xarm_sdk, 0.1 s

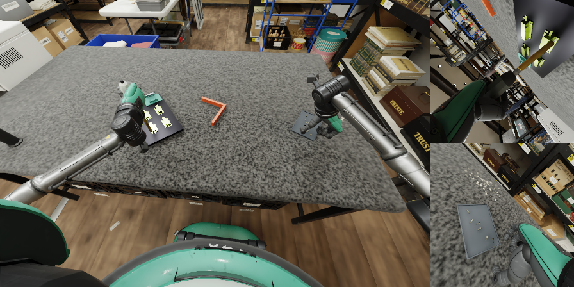R 525 -319 46, -3 17 -98, 17 -97 -17, 39, tips 15 10 116, 15 84 116, 6 44 74, -10 40 66, -21 39 60. L 510 376 187, 41 91 -7, -90 41 13, 0, tips 34 -64 103, 20 -39 66, 6 -38 66, -9 -34 62, -22 -32 59. Base. Camera 137 8 509, 55 7 -83, 10 -99 -1
right.set_servo_cartesian([524.8, -318.5, 45.7, -169.9, 0.0, 9.9])
right.set_gripper_position(349)
right.move_thumb(15.2, 9.6, 115.8)
right.move_index(15.0, 84.2, 116.1)
right.move_middle(6.5, 44.0, 73.8)
right.move_ring(-9.5, 39.9, 66.2)
right.move_little(-20.9, 38.8, 59.6)
left.set_servo_cartesian([510.1, 376.2, 186.6, 117.2, 81.8, -177.2])
left.set_gripper_position(0)
left.move_thumb(34.5, -64.3, 102.7)
left.move_index(20.2, -39.3, 66.0)
left.move_middle(5.6, -38.0, 65.9)
left.move_ring(-9.1, -34.1, 62.1)
left.move_little(-22.1, -32.2, 59.4)
base.move(0.0, 0.0, 0.0)

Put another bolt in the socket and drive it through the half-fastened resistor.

right.set_servo_cartesian([525.0, -318.4, 45.6, -169.9, 0.0, 9.9])
right.set_gripper_position(348)
right.move_thumb(14.4, 9.2, 115.4)
right.move_middle(6.5, 44.2, 74.1)
right.move_ring(-9.6, 39.9, 66.3)
right.move_little(-20.7, 38.8, 59.5)
left.set_servo_cartesian([509.4, 375.1, 185.3, 117.2, 81.9, -177.2])
left.move_thumb(34.0, -65.3, 102.0)
left.move_index(21.1, -47.2, 58.0)
left.move_middle(5.5, -45.3, 58.2)
left.move_ring(-10.3, -41.4, 54.4)
left.move_little(-23.0, -39.3, 47.5)
base.move(0.0, 0.1, 0.0)
